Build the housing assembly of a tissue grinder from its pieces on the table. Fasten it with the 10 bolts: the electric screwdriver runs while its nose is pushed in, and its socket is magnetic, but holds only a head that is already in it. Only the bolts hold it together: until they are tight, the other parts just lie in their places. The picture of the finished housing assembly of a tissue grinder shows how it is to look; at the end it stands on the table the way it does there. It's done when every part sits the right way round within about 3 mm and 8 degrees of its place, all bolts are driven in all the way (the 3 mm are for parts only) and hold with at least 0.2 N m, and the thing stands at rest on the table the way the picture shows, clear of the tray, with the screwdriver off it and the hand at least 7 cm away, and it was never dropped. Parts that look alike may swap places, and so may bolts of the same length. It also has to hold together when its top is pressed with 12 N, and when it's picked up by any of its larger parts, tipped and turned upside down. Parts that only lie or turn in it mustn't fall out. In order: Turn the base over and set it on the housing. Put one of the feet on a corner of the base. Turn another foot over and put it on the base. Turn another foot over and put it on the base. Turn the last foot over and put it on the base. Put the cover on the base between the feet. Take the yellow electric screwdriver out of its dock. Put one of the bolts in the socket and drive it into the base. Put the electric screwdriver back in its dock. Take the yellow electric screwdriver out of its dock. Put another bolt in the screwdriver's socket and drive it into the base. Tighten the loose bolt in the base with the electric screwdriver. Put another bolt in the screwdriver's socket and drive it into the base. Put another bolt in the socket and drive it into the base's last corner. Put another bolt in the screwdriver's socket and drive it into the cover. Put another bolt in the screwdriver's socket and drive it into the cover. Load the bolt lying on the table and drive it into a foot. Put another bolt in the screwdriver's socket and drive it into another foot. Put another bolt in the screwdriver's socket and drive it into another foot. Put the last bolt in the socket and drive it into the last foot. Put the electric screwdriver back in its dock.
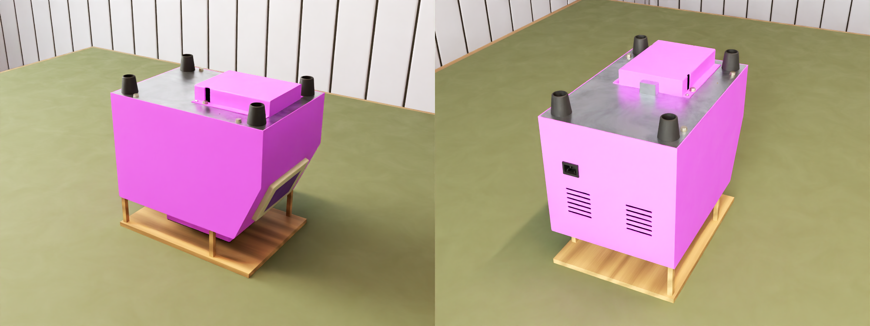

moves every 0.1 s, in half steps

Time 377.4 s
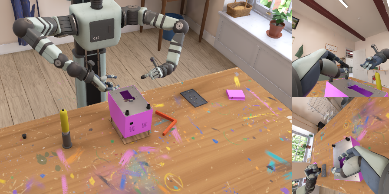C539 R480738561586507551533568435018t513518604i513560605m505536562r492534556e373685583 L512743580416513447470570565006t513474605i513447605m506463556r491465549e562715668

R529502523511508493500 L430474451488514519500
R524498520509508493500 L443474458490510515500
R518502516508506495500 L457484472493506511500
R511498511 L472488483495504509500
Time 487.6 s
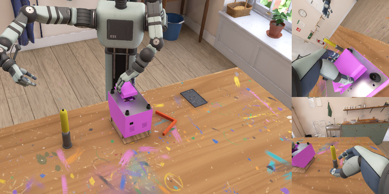C539 R385738554577561518523500403023t513515605i513563605m505537562r492534555e362695639 L491752569499600500589501546068t513501605i517421606m504420605r490420602e518658628

Lt500487501
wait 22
Li501507501
hold
hold
hold
hold
L502502504
L502508504e507506493
L503516506498502498500
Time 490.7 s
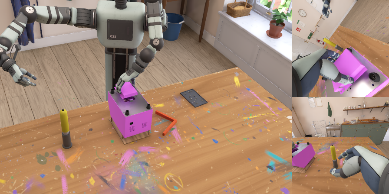C539 R385738554577561518523500403023t513515605i513563605m505537562r492534555e362695639 L491753570499600500589500546068t513501605i518421606m504421605r490420602e519659627

L503520506e511510487
L502520504500502500500i499506500
L502516504
L502512502
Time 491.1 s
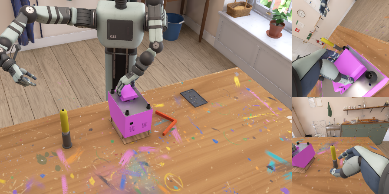C539 R385738554577561518523500403023t513515605i513563605m505537562r492534555e362695639 L491758570500600500589500545068t513501605i517421605m504421605r490420602e520660625

L502508500
L502504500
L502504502
L502504504i500507501
